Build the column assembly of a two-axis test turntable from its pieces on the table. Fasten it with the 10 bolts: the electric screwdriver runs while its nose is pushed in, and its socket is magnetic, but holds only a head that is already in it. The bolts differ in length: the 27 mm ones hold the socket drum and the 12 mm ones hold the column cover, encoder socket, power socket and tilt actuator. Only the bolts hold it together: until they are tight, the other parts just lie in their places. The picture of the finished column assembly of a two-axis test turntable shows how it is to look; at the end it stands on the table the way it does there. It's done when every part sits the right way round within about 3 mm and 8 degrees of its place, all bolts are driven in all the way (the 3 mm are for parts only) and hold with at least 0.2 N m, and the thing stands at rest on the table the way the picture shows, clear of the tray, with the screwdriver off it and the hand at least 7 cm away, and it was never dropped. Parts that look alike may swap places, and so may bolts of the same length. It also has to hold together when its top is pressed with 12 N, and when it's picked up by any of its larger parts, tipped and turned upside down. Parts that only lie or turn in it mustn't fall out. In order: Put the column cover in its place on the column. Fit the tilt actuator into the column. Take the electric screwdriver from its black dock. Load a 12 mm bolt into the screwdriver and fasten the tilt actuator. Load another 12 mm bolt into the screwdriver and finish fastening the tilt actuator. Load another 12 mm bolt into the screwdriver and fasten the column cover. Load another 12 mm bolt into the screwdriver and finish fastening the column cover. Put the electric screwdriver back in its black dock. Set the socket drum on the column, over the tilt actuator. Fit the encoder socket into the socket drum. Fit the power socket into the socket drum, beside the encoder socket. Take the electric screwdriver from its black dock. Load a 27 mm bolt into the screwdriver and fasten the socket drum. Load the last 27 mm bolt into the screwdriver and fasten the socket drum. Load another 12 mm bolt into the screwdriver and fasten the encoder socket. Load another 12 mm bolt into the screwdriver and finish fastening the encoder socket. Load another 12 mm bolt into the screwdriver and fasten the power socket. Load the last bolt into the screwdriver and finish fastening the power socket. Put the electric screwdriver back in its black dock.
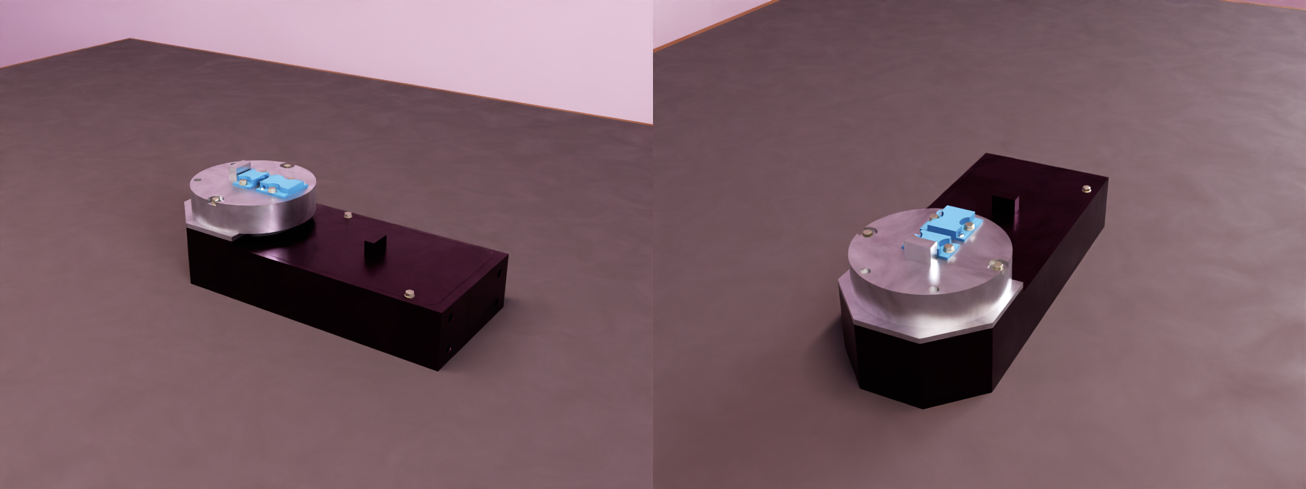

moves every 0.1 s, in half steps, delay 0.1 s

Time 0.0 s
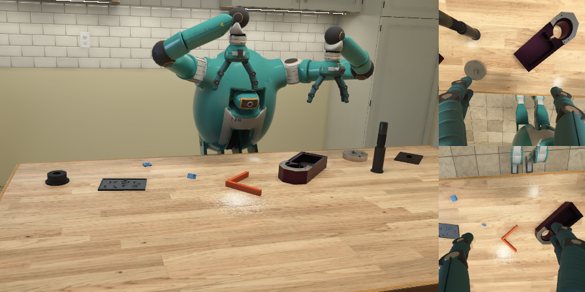C516 R520552632500600500597500525126t500425646i512574647m488574647e455527648 L610564655500600500403500475126t500575645i512426647m488426647e657539704

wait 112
Lt500499500i500501500m500501500
L510504502500498500500t500491500i500509500m500509500
L523510507500496500500t500488500i500512500m500512500e517488526
L545520512500490500500t500489500i500511500m500511500e530474551
L566530516500486500500t500492500i500511500m500511500e536468571
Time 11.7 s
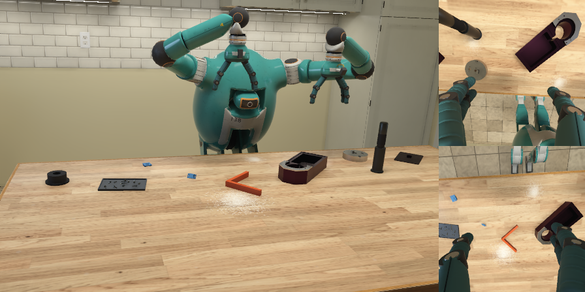C516 R520552631500600500597500525126t500425646i512574647m488574647e455528648 L613566656500600500404500474116t500567646i512434647m488434647e658538706

Re500498500 L583536522500482500500t500493500i500511500m500511500
L591544524500480500500t500494500i500511500m500511500e534494579
L593546524500480500500t500494500i500511500m500511500
L591538524498480500500t500494499i500511496m500511496
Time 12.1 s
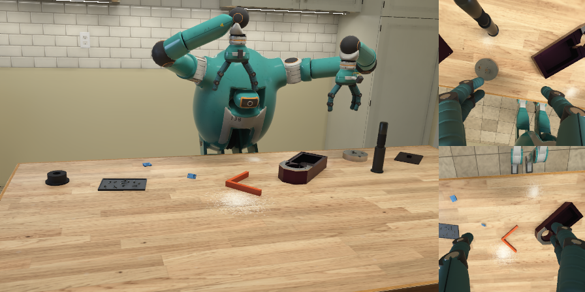C516 R520553632500600500597500525126t500425646i512574647m488574647e455528648 L630574660500600500408500461093t500557646i512447647m488447647e666535722

L591544524500480500500t500493499i500511492m500511492
L593544522500480500500t500492500i500513486m500513486
L594544520500480500500t500491497i500512487m500512487
L593542522500482500500t500491494i500511492m500511492
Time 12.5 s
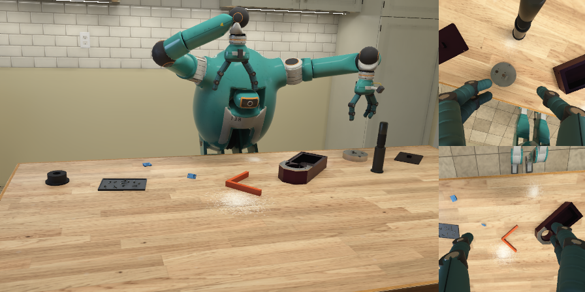C516 R520552632500600500597500525126t500425646i512574647m488574647e455527648 L650583665500600500415500448069t500550645i512463639m488463639e670534737

L593542524500482500500t500491490i500510496m500510496
L593542524500480498500t500487487i500506499m500506499
L593544524500480498500t500489490i500505500m500505500
L593544524498480500500t500492494i500505500m500505500
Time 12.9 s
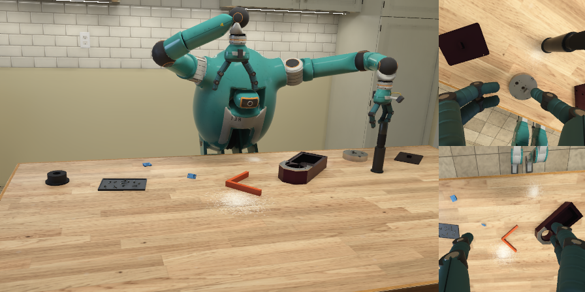C516 R520552632500600500597500525126t500425646i512574647m488574647e455527648 L671593671499600500424500436044t500536636i512475631m488475631e671534745

L593542524498480500500t500494498i500505500m500505500
L593542522500480498500t500495500
L591542522500480498500t500494500
L590542521500482498500
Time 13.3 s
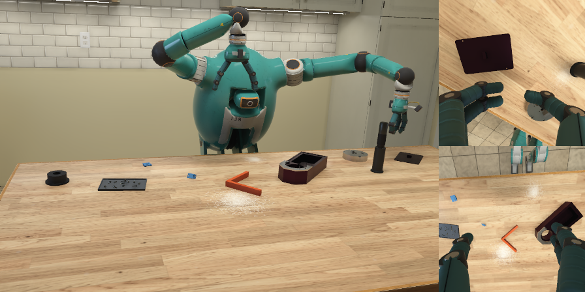C516 R520552632500600500597500525126t500425646i512574647m488574647e455527648 L692602676499600500434500424029t500526629i512480631m488480631e672536747

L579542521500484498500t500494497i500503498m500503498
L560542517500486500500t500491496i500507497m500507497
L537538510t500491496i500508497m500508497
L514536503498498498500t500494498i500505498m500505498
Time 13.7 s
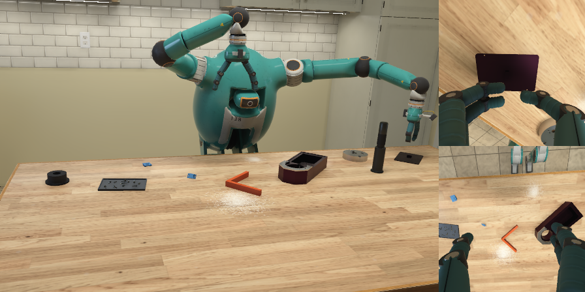C516 R520552632500600500597500525126t500425646i512574647m488574647e455527648 L709612680499600500445500417019t500519627i512483629m488483629e672542744

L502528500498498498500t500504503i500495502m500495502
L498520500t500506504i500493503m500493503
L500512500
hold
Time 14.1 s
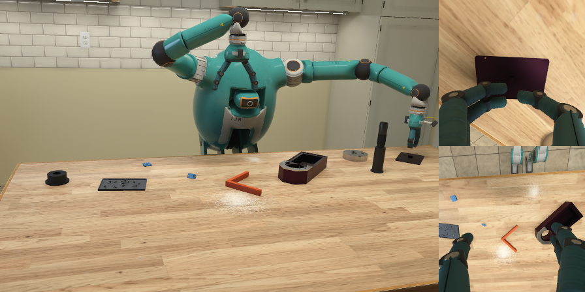C516 R520552632500600500597500525126t500425646i512574647m488574647e455527648 L711618681500600500446500416017t500518628i512484629m488484629e673544743

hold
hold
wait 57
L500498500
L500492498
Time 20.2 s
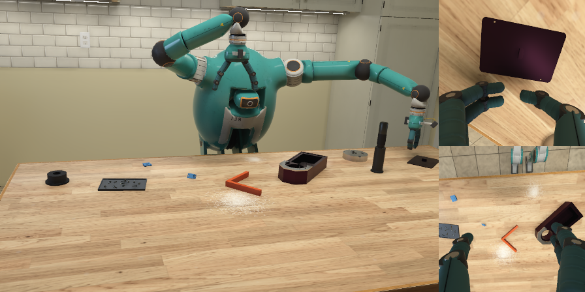C516 R520552632500600500597500525126t500425646i512574647m488574647e455527648 L711619681500600500446500416022t500520630i512481631m488481630e673544743

L500486498
L500482500
L500484500
L500492500
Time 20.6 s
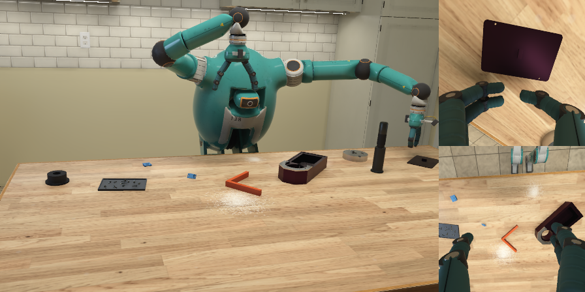C516 R520552632500600500597500525126t500425646i512574647m488574647e455527648 L711616681500600500446500416022t500520630i512481631m488481631e673543743

L500498500
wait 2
B500501500
B503506500
B508514500
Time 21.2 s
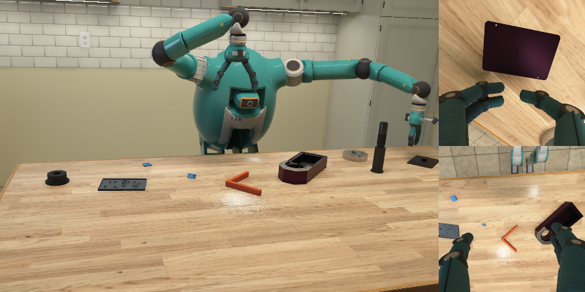C516 R520552632500600500597500525126t500425646i512574647m488574647e455527648 L711615681500600500446500416022t500520630i512481631m488481631e673543743

B512521500
B514525500
B514523500
B510517500
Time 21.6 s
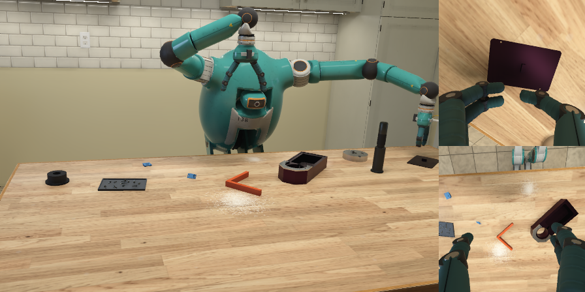C516 R530552629500600500597500525126t500425646i512574647m488574647e464527645 L721615678500600500446500416022t500520630i512481631m488481631e682543741

B505509500
hold
hold
hold
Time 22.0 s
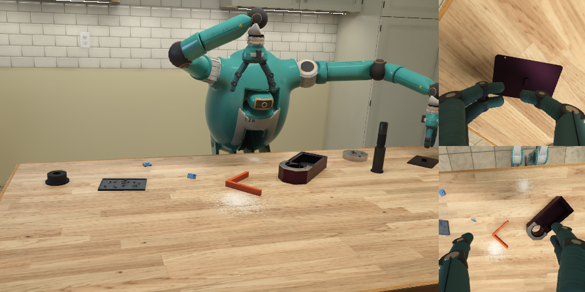C516 R535552627500600500597500525126t500425646i512574647m488574647e470527644 L726615677500600500446500416022t500520630i512481631m488481631e687543739

hold
hold
hold
hold
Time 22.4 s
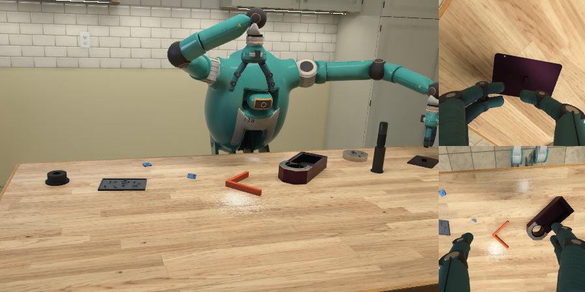C516 R535552628500600500597500525126t500425646i512574647m488574647e470527644 L726615677500600500446500416022t500520630i512481631m488481631e687543739

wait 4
L495502493500504500500
L489506483500508500500
L485514474500512500500
L482524472502516498500
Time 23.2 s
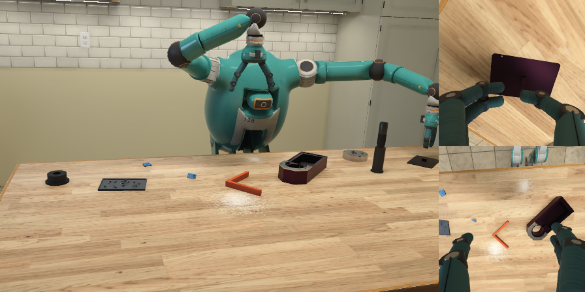C516 R535552628500600500597500525126t500425646i512574647m488574647e470527644 L725615675500600500443500418022t500520630i512481631m488481631e687544738

L485530476502514498500
L491534486500508500500
L497528495
L500520500
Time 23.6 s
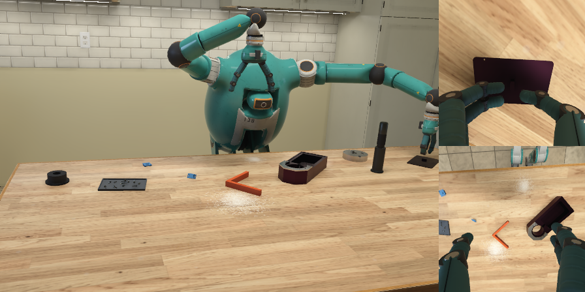C516 R535552628500600500597500525126t500425646i512574647m488574647e470527644 L722622670500600501436501423022t500520630i512481631m488481631e687548734

L500512500
hold
hold
hold
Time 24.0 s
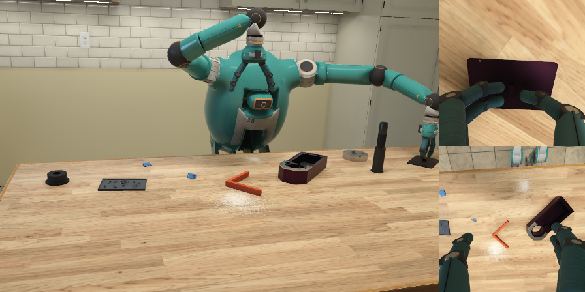C516 R535552628500600500597500525126t500425646i512574647m488574647e470527644 L722625670500600500436500423022t500520630i512481631m488481631e687549733

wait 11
L500504500
L502514502
L502520502
L500518500
L500512500
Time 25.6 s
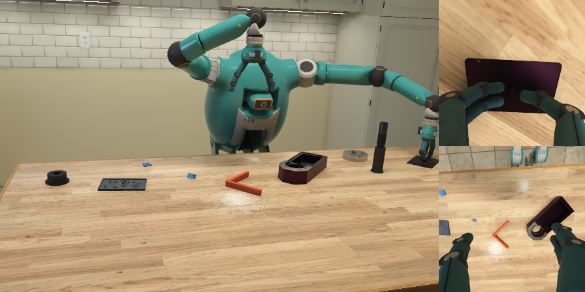C516 R535552628500600500597500525126t500425646i512574647m488574647e470527644 L722627670500600501436500423022t500520630i512481631m488481631e687550733

hold
hold
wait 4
Lt500494500i500505500m500505500
hold
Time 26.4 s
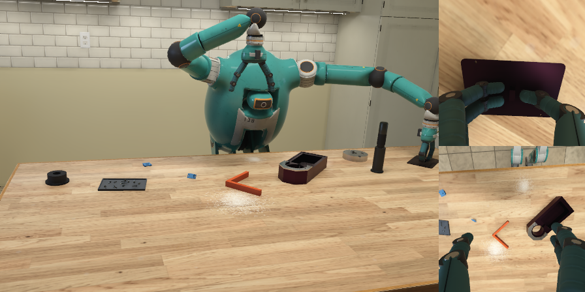C516 R535552628500600500597500525126t500425646i512574647m488574647e470527644 L722629670500600500436500423022t500520630i512481631m488481631e687551733

Lt500494500i500505500m500505500
Li500505500m500505500
Lt500497500i500505500m500505500
Lt500497500i500505500m500505500
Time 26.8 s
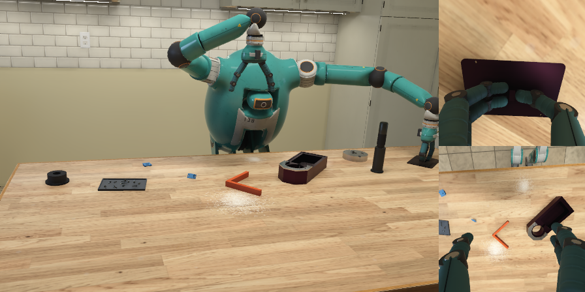C516 R535552628500600500597500525126t500425646i512574647m488574647e470527644 L722629670500600500436500423009t500513630i512487631m488487631e687551733

Lt500497500i500505500m500505500
Lt500501500i500501500m500505500
Lt500499498i500502499m500501499
Lt500495496i500504497m500503497
Lt500491494i500506496m500505496
Li500506496m500506496
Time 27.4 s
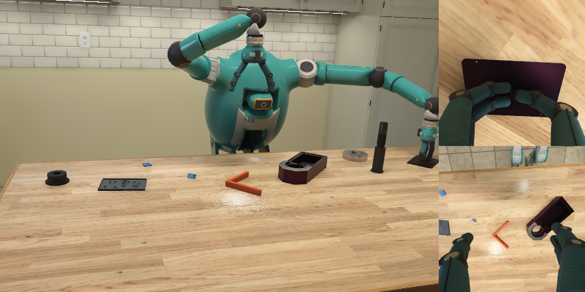C516 R535552628500600500597500525126t500425646i512574647m488574647e470527644 L722629670500600500436500423004t500512629i512491631m488491631e687551733

L500500500t500492496i500507497
Lm500507497
hold
hold
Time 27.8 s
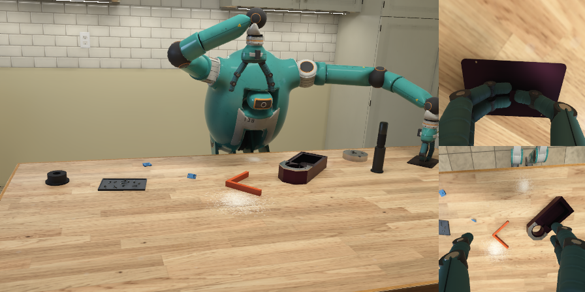C516 R535552628500600500597500525126t500425646i512574647m488574647e470527644 L722629670500600501436501423003t500511629i512491630m488492630e687551733

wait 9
Lm500507496
hold
hold
hold
hold
hold
hold
Li500507496
hold
hold
hold
L500496500
L500488500
L496474499
L491456496
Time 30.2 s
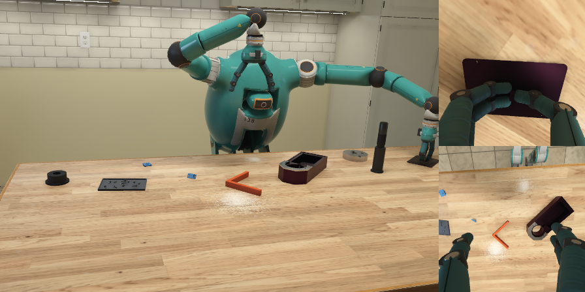C516 R535552628500600500597500525126t500425646i512574647m488574647e470527644 L722628670500600501436501423002t500511629i512492630m488492630e687550733

L477442493
L459434489500498500500
L446430486
L438426483500498500500
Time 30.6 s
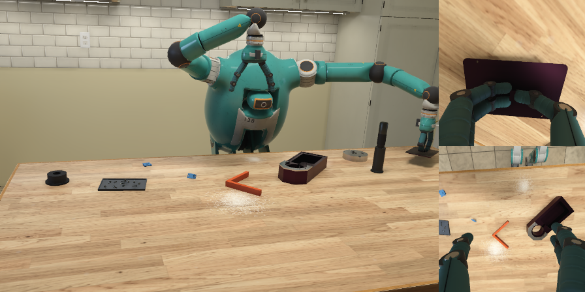C516 R535552628500600500597500525126t500425646i512574647m488574647e470527644 L716616669500600500436500423002t500511629i512492630m488492630e687545736

L435428480498498500500
L431428479
L431428479500498502500
L433428479t500493496
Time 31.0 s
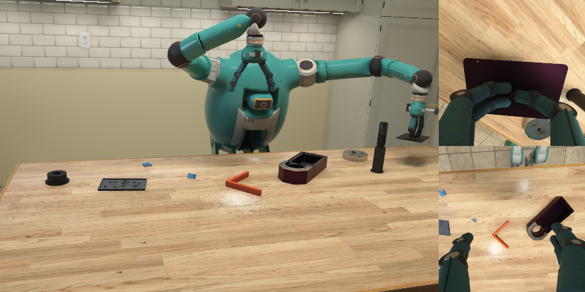C516 R535552628500600500597500525126t500425646i512574647m488574647e470527644 L702600665501600499437500422002t500511629i512492630m488492630e686539738

L431428479500498502500
L433428479
L430432481500498500500
L427440478500498500500e493488468
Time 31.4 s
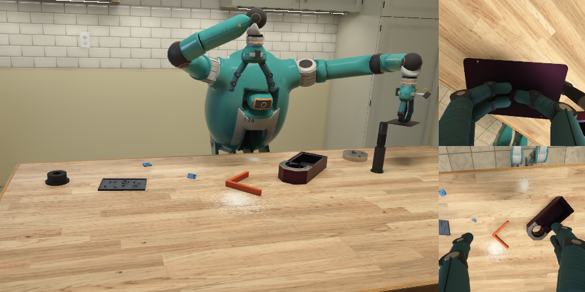C516 R535552628500600500597500525126t500425646i512574647m488574647e470527644 L687584660501600499439499421002t500511629i512492630m488492630e686536735

Re500500500 L423456475500496500500
L414474473
L407494474500498502500e487506454
L404492471498498502500m500507495
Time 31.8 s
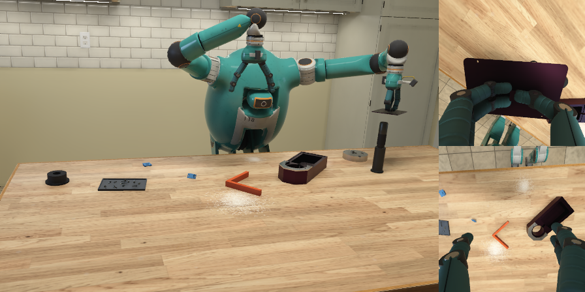C516 R535553628500600500597500525126t500425646i512574647m488574647e470528644 L669574655501600499440500420002t500511629i512492630m488492630e684536726

L402496471500498500500
L404498471498496500500
L406504472
L408508472500498502500
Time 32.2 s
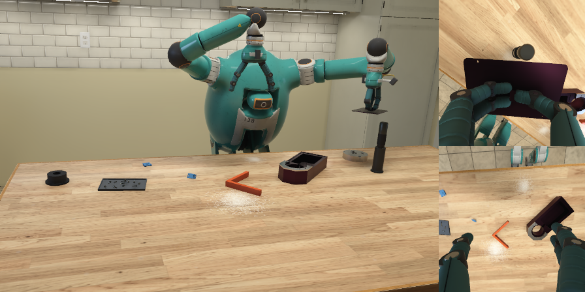C516 R535552628500600500597500525126t500425646i512574647m488574647e470528644 L648573649501600497442498418002t500511629i512492630m488492630e679537714

L410518472500498502500
L415534476498498500500e468512448
L421546477498498500500
L423554477498496502500
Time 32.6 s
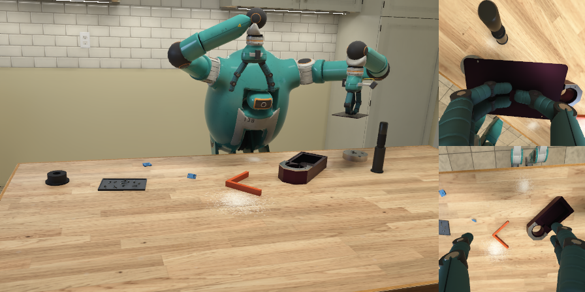C516 R535552628500600500597500525126t500425646i512574647m488574647e470528644 L628578643501600497444498417002t500511629i512492630m488492630e672539701

L423560475
L425558476t500493497
L425560476498498500500
L421560475
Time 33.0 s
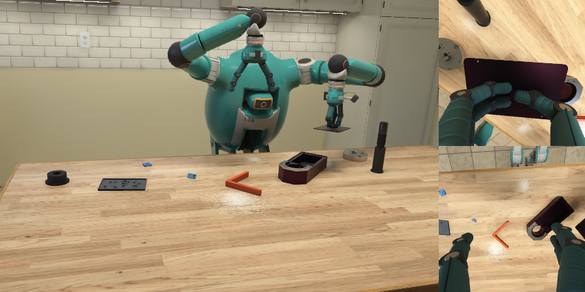C516 R535552628500600500597500525126t500425646i512574647m488574647e470528644 L611590637501600496445497416002t500511629i512492630m488492630e664546690

L427556478498498500500
L436554482
L452550486500498502500
L471544492
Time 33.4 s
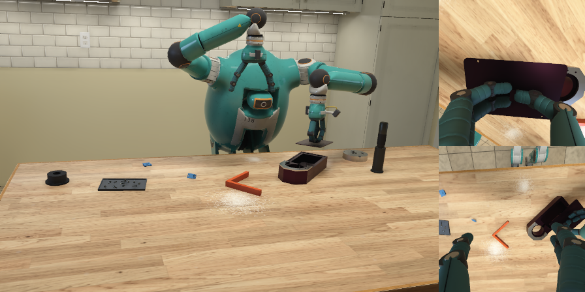C516 R535552628500600500597500525126t500425646i512574647m488574647e470528644 L595603632502600495446497416002t500511629i512492630m488492630e653553681

L488538497
L496534501498500500500
L498526500
L500518500
